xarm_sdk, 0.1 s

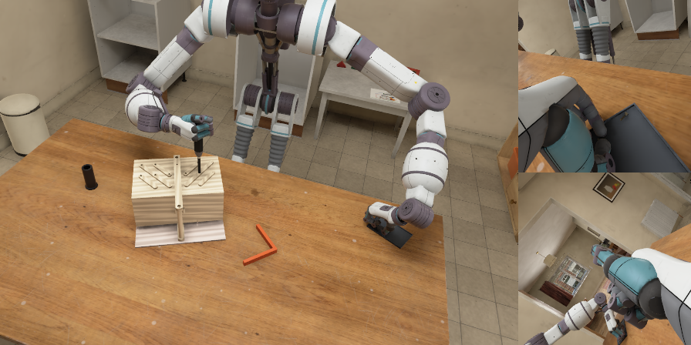R 517 -19 365, -57 82 3, 82 57 1, 0, tips 84 118 99, 32 46 75, 7 44 71. L 433 599 3, -11 3 -99, 52 85 -3, 0, tips 24 -44 133, 27 -72 135, 9 -54 93. Base. Camera 1587 381 1150, -74 -17 -65, -29 95 8
right.set_servo_cartesian([516.9, -18.5, 365.0, 23.8, -88.3, -78.9])
right.set_gripper_position(0)
right.move_thumb(83.6, 117.8, 98.6)
right.move_index(32.2, 46.3, 75.4)
right.move_middle(7.1, 44.2, 71.4)
left.set_servo_cartesian([432.8, 599.2, 3.0, -178.2, -6.1, 148.5])
left.set_gripper_position(0)
left.move_thumb(24.3, -44.5, 133.4)
left.move_index(27.1, -71.7, 135.5)
left.move_middle(8.8, -54.3, 93.0)
base.move(0.0, 0.0, 0.0)

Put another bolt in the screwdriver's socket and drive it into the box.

right.set_servo_cartesian([517.7, -18.8, 362.1, 11.1, -87.5, -66.2])
right.move_thumb(83.9, 118.3, 98.8)
right.move_index(32.5, 47.8, 74.2)
right.move_middle(7.1, 47.2, 68.6)
left.set_servo_cartesian([434.2, 601.0, 4.1, -178.3, -6.1, 148.5])
left.set_gripper_position(2)
left.move_thumb(24.4, -45.0, 133.7)
left.move_index(27.1, -72.3, 135.5)
left.move_middle(8.8, -54.3, 93.1)
